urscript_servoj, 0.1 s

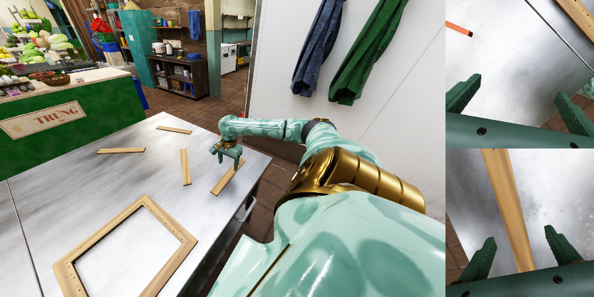R joints 22 75 -23 102 104 -101 -43, 405 -478 70, 0 0 -100, 100 3 0, 72. L joints 51 73 -48 120 109 -97 12, 424 323 134, 11 -18 -98, -86 -50 0, 110. Torso joints 287. Base. Head -54 40. Camera 137 -69 572, 45 -62 -64, -81 -59 0
servoj([0.3831, 1.3012, -0.4054, 1.7836, 1.8166, -1.7544, -0.7496]) # right
rq_move(88) # right
servoj([0.8917, 1.2667, -0.8375, 2.0983, 1.9078, -1.6924, 0.2045]) # left
rq_move(0) # left
set_torso([0.287])
set_base([0.000, 0.000, 0.0000])
set_head([-0.9392, 0.6935])

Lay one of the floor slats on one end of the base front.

servoj([0.3767, 1.2987, -0.4066, 1.7839, 1.8045, -1.7450, -0.7500]) # right
set_head([-0.9374, 0.6942])
